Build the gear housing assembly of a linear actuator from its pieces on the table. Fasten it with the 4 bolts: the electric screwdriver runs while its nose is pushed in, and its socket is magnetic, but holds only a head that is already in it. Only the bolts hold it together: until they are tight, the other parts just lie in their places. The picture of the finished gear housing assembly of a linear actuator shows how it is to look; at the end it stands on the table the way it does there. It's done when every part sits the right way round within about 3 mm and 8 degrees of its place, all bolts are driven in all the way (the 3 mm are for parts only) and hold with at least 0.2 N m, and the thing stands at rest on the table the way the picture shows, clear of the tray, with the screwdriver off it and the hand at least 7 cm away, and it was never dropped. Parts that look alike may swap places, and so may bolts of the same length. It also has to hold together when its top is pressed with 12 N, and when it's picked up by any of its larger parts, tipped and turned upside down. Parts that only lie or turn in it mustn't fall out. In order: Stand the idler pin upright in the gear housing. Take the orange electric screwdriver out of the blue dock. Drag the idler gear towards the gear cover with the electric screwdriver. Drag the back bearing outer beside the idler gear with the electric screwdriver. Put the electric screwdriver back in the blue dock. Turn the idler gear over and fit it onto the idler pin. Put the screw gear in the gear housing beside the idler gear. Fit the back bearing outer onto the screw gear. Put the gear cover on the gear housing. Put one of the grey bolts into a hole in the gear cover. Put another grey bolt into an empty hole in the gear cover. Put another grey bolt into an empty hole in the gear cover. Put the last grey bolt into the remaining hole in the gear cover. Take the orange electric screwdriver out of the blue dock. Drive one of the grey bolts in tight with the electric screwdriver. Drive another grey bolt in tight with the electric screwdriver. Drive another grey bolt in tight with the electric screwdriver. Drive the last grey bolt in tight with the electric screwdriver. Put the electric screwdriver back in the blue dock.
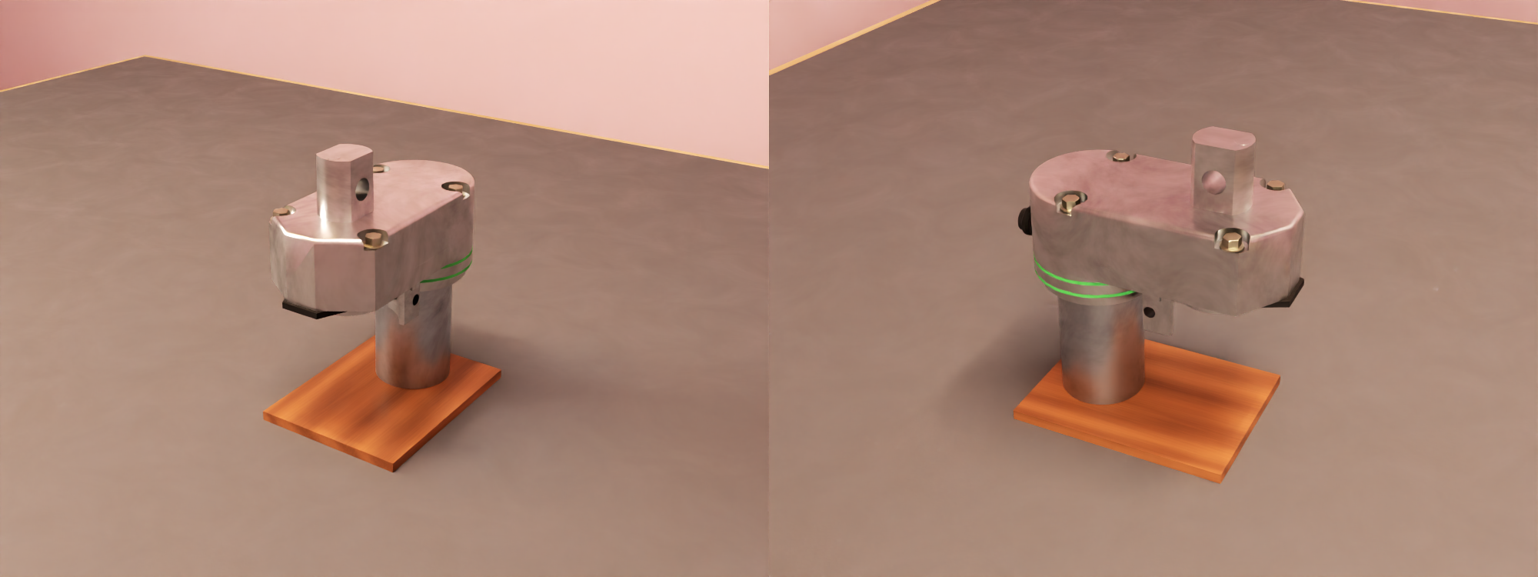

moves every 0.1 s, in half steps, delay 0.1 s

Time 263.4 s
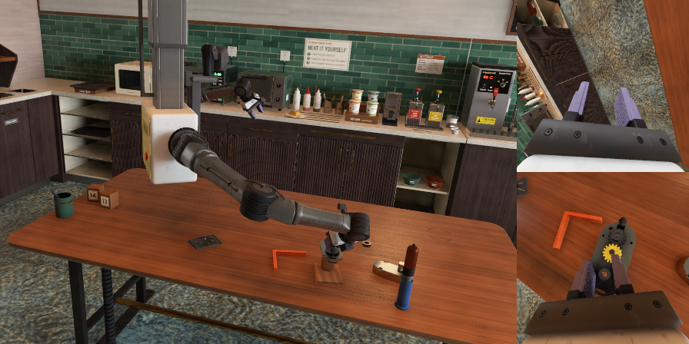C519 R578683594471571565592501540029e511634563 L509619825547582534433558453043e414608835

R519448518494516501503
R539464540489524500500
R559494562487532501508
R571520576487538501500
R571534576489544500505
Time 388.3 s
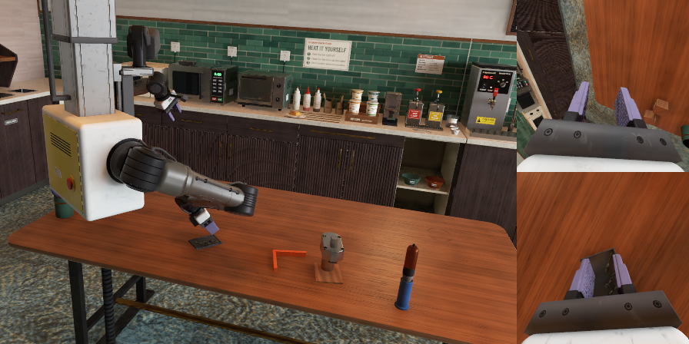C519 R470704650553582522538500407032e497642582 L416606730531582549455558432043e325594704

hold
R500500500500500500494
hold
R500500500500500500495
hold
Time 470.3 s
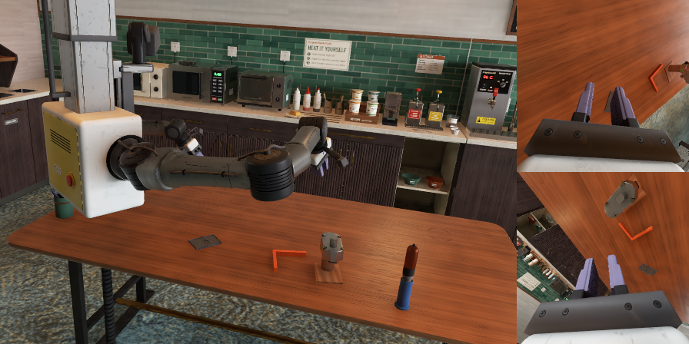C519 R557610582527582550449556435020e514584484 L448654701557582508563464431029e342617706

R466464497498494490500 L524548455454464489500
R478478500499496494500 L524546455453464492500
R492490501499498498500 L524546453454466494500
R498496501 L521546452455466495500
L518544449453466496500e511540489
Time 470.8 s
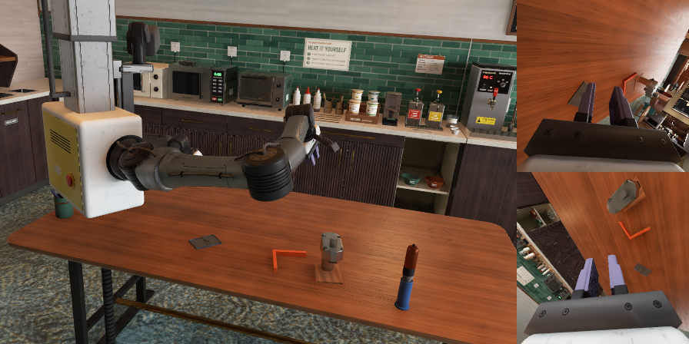C519 R551603581531581549456558432020e513582482 L455666689563578494575438476025e346628703

L516544450451466497503
L515544448450468500500
L514542446451470501500
L514544440451470503495
L511544439452470505500
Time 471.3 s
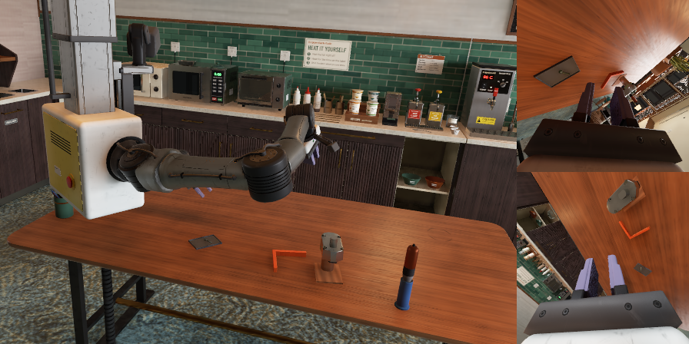C519 R551603581531581549456558432020e513583482 L459677675567571479574439527028e349640699

L509542435450472506500
L507542434449472507500
L507548434449472508500
L508556436450474510500e506550463
L508564442451476512500
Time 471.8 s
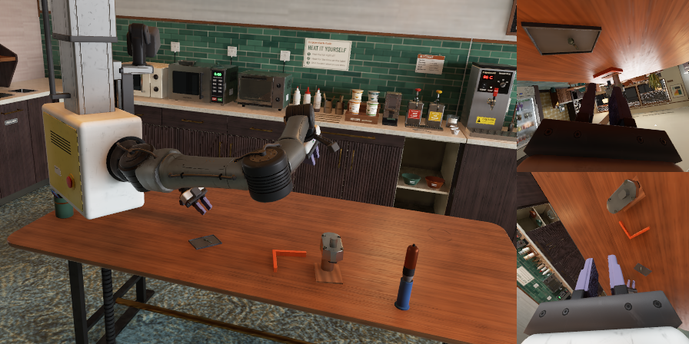C519 R551603581530581549456558432020e513583482 L462689658570563466565466568023e350654691

L506568452453478511500
L502564469461482510500
L499554483473488507500
L500540496486494504500
L500528500
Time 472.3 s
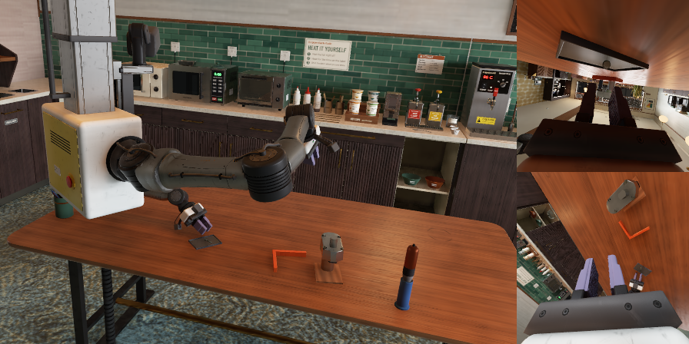C519 R551603581530581549456558432020e513583482 L463704649570556456554499584023e352665682

L500514500
hold
hold
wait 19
L500502500
L500510500
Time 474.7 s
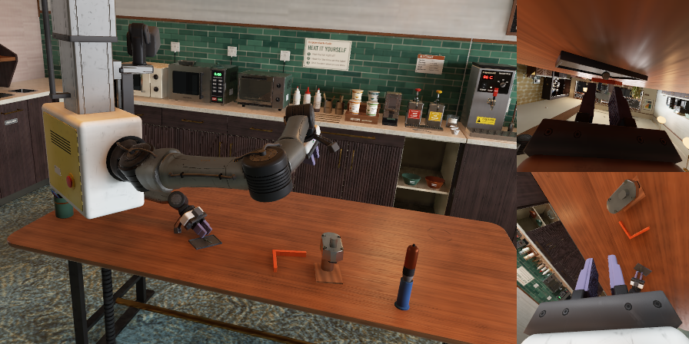C519 R551603581530581549456558432020e513583482 L463707649571556456553499585023e352666680

L500516500
L501518497
L499518498
hold
hold
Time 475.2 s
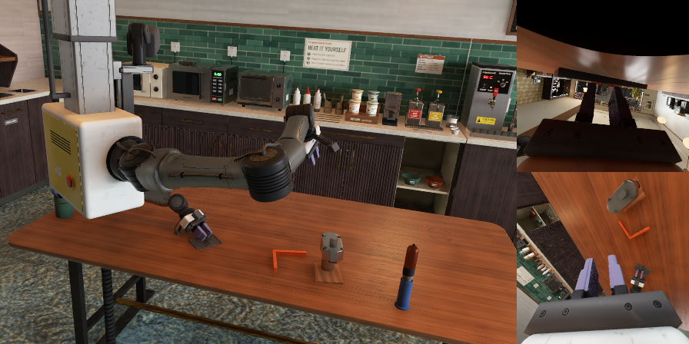C519 R551603581530581549456558432020e513583482 L463711649570556456554499584023e352667679

hold
L501500502500500500494
hold
hold
hold
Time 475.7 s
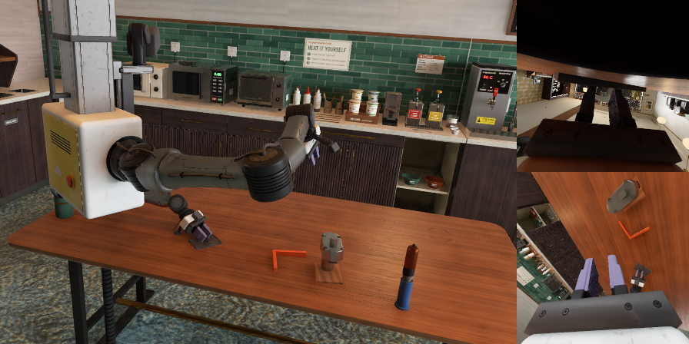C519 R551603581530581549456558432020e513583482 L463711649570556456554499584023e352668679

hold
L500500500500500500494
hold
L500500500500500500496
hold
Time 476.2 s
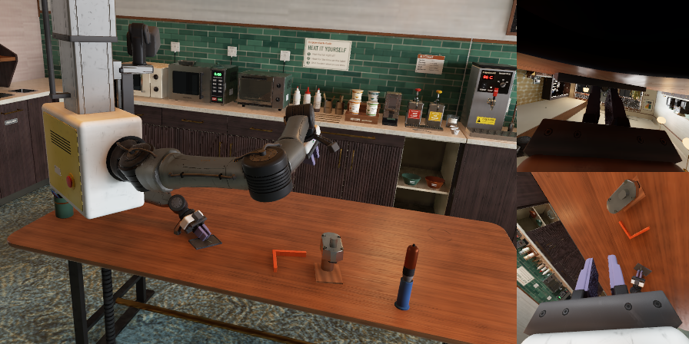C519 R551603581530581549456558432020e513583482 L463711649570556456554499584011e352668679

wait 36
L500488500
L500472500e499488513
L500454500
L502444499
L502438499
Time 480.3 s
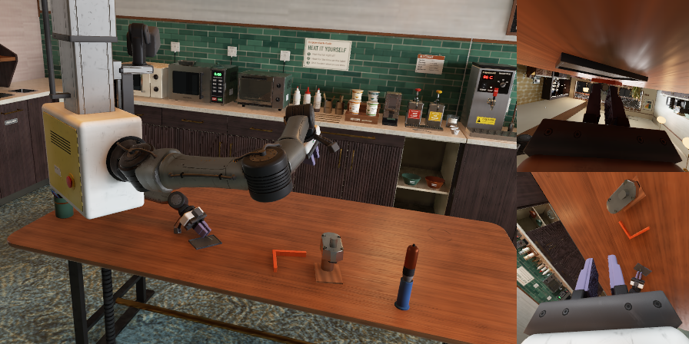C519 R551603581530581549456558432020e513583482 L463706649570556456553499585011e352666681

L500440500
L498454501
L500468500
L502484499
hold
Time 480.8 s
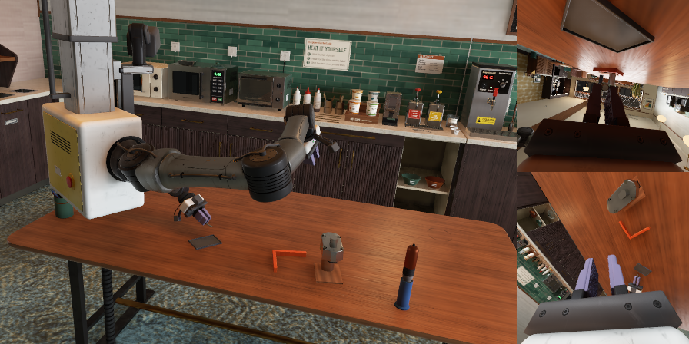C519 R551603581530581549456558432020e513583482 L463693649571556456553499585011e351662684

L500500500
hold
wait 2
B502501496
B505503486
B509506474
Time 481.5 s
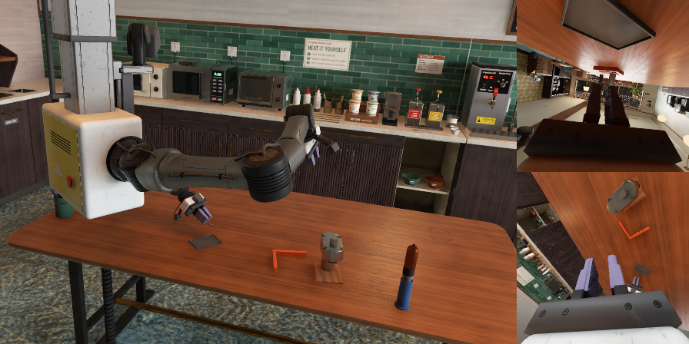C519 R551603581531581549456558432020e513583482 L463692649570556456554499584011e352662685

B513508462
B516511452
B519515442
B522517434
B524520428
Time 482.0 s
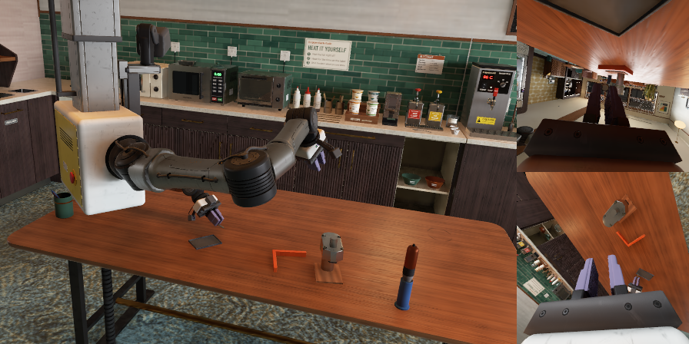C519 R554603565538581544446558439020e501583472 L477692644563555446566499575011e372662697

B524523423
B523525421
B522527420
B520527421
B518527423
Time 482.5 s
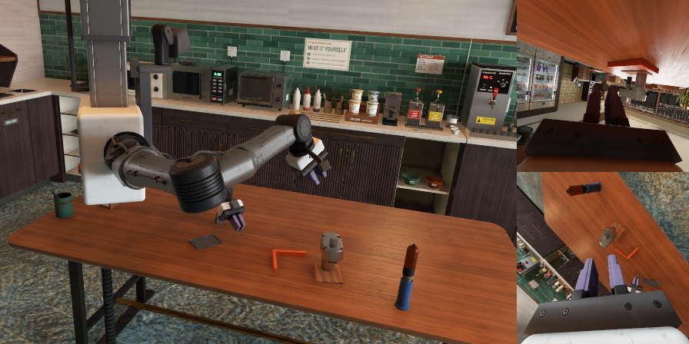C519 R550603536548581532431558456020e474583462 L498692634545556430584499554011e412662713

B515527428
B512525435
B509522443
B507518452
B505514463
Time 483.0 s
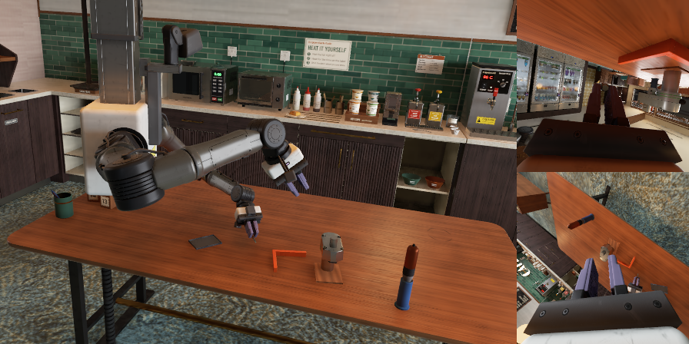C519 R535603513555581519423558475020e443583460 L510692621526556421595499531011e446662720

B503510474
B501505486
B500502493
B501504490
B503509478
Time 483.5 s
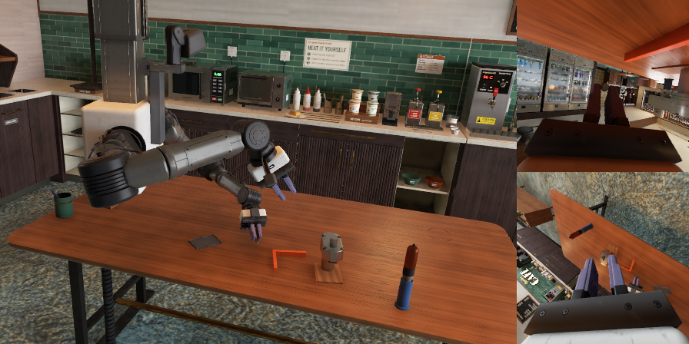C519 R528603506556581514421558482020e431583462 L512692616519556419597499523011e457662720

B503514465
B503519454
B504523445
B504527437
B503531430
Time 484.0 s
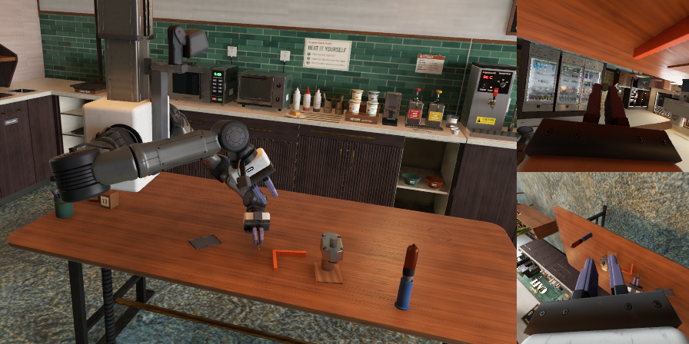C519 R515603497558581506419558493020e413583466 L514692608508556417600499510011e474662718

B502533425
B500534421
B498535420
B496535420
B494533423
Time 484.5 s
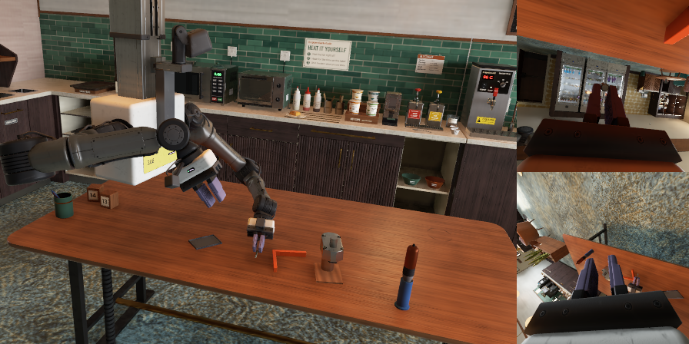C519 R482603487557581490420558515020e376583485 L512692594485555418598499482011e503662711

B492530427
B491527433
B492524440
B492520449
B493515459
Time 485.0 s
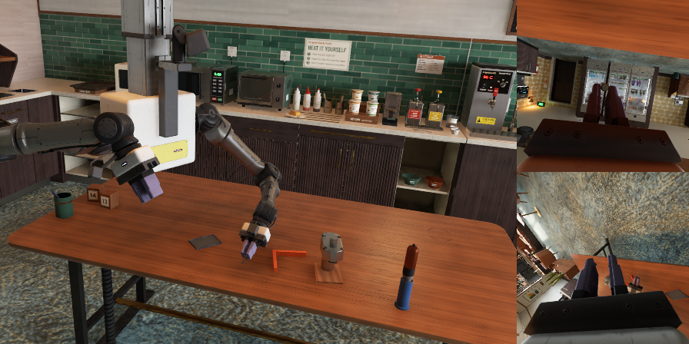C519 R446603488553581476427558535020e343583513 L502692583465556425590499457011e524662699

B494510470
B496506482
hold
hold
hold
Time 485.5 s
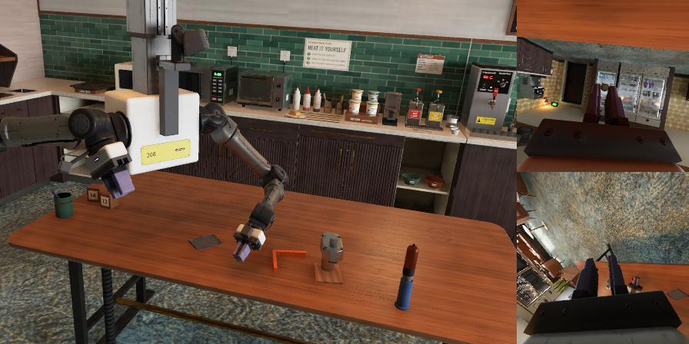C519 R431603491550581471431558542020e331583526 L497692580458556428586499449011e530662693

hold
hold
hold
hold
hold
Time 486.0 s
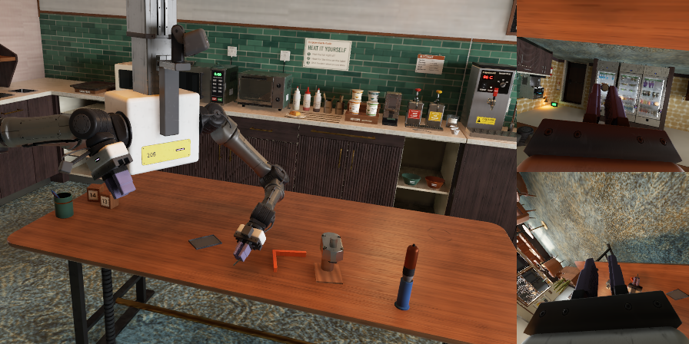C519 R432603490550581471430558542020e332583526 L497692580458556428586499449011e530662693

hold
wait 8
L505498502498502496500
L515496505495510487500
L530490509492520477500
L547484515489528468500
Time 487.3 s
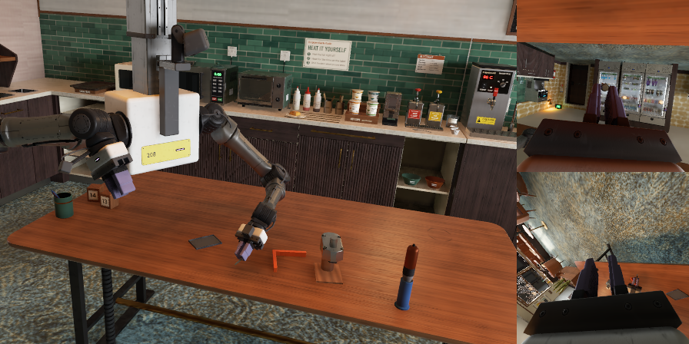C519 R432603490550581471430558542020e332583526 L499691581458556429583493445011e531661693

L559478516486534462500
L561478520485536461500
L560480518485538461500
L555482518484538463500
L555482518484538463500
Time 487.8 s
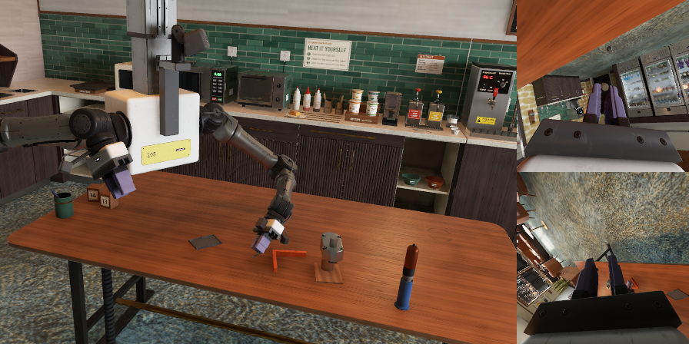C519 R432603490550581471430558542020e332583526 L514686586457563435554460426011e538651696

L554482519484540463500
L553482517484540463500
L550482516484540463500
L548482516484542463500
L548484516483542466500
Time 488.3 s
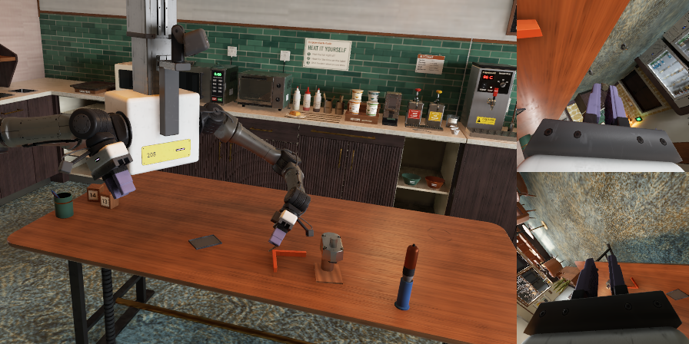C519 R432603490550581471430558542020e332583526 L528682591456568442508438422011e542645697

L547484515483542466500
L546486515484542468500
L546486515484544468500
L546484515485544469500
L546484515485544469500
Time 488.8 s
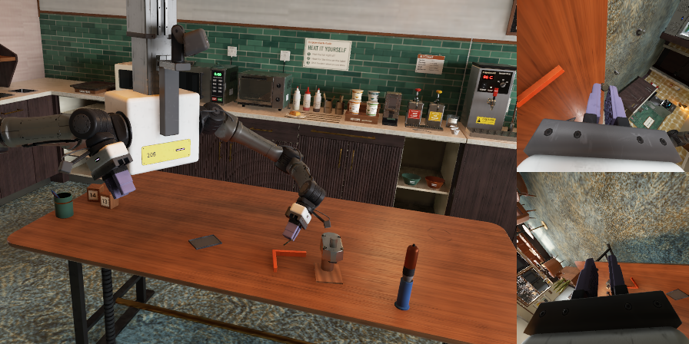C519 R432603490550581471430558542020e332583526 L541678596456573448460432439011e544641697

L545486514485544469500
L545486514483546470500e509480492
L547484515484546472500
L550484516484546472500
L547484515485548474500
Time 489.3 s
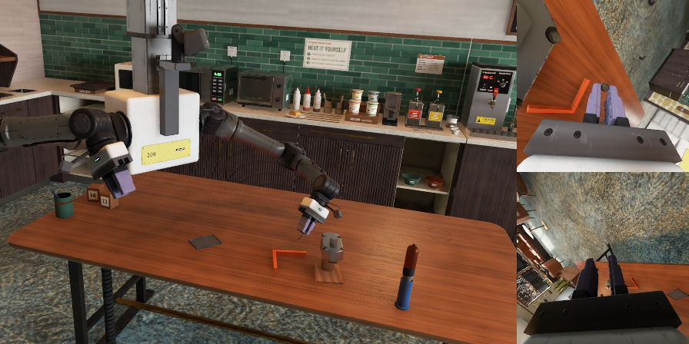C519 R432603490550581471430558542020e332583526 L554675600456578455424441473011e546636695

L546482515485548474500
L547482515485548474500
L548482516485548476500
L548484516484548478500
L550482516484550478500
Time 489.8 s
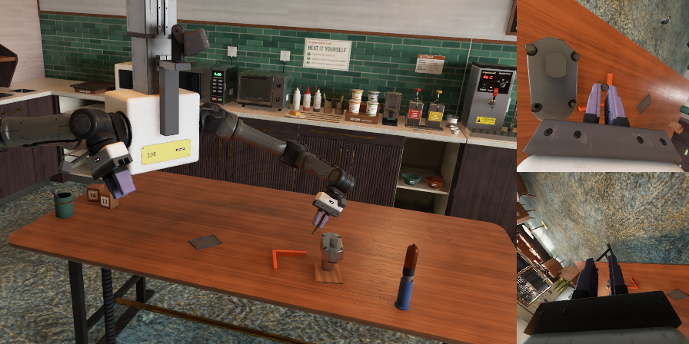C519 R432603490550581471430558542020e332583526 L567670603456582463410460518011e548633691

L552482515484550478500
L555482516484550478500
L557486517485550480500
L558492519485550480500
L558506519485552480500
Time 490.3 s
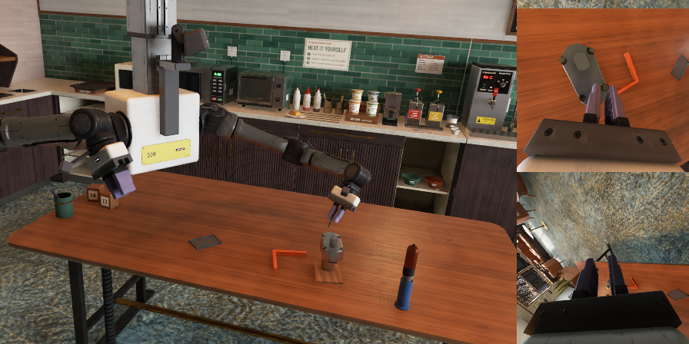C519 R432603490550581471430558542020e332583526 L582666607457585471423482562011e549628684

L551522518486550482500
L533538512487544486500
L518544506491534489500
L506538504495518493500
L503526501
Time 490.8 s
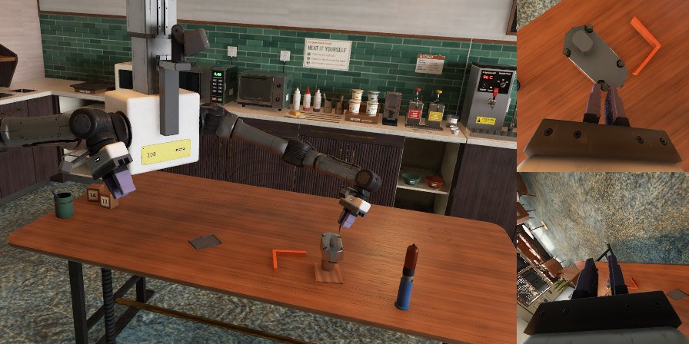C519 R432603490550581471430558542020e332583526 L592673610458588478451498587011e549626674

L501512502500500500500
L500504500
hold
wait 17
L500502500
L500504500499500498500
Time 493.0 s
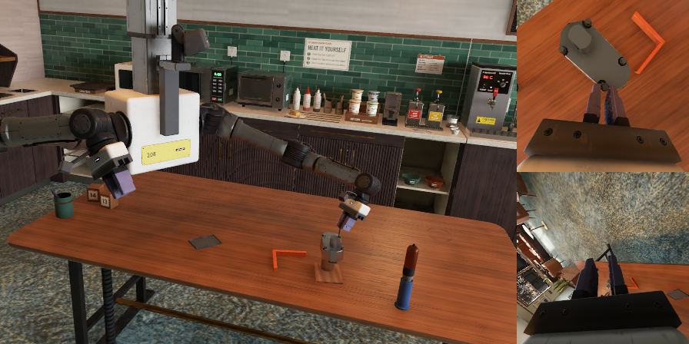C519 R432603490550581471430558542020e332583526 L592675610458588478452499588011e548628673

L500508500
L501508502
hold
hold
hold
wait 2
